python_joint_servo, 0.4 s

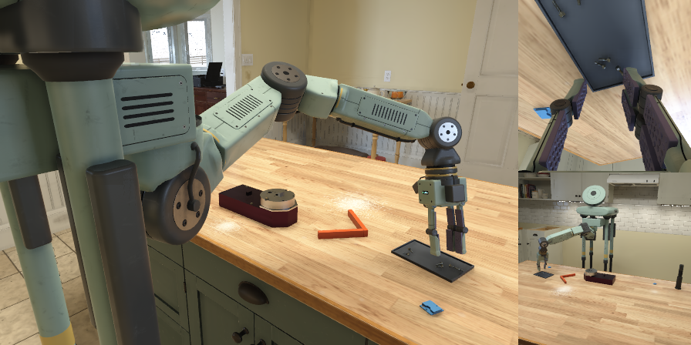R joints -17 110 116 75 44 69 -100, 775 -232 818, -17 -25 -95, 84 -54 -1, 40. Torso joints 619. Base. Camera -3 -406 1222, 69 65 -32, 68 -73 -1
arm.servo_j([-0.296, 1.922, 2.026, 1.303, 0.766, 1.198, -1.738])
arm.gripper.move(0.040)
torso.move(0.619)
base.move(0.000, 0.000, 0.000)

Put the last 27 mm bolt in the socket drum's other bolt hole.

arm.servo_j([-0.242, 1.962, 2.019, 1.378, 0.997, 1.159, -2.417])
torso.move(0.621)
